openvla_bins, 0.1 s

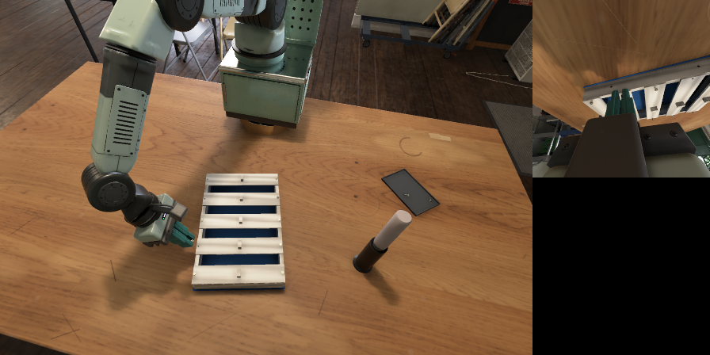R -185 145 619, 39 59 71, 7 -79 62, 6. Camera 651, 4 -61 -79

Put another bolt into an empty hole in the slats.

130 129 129 128 128 128 0
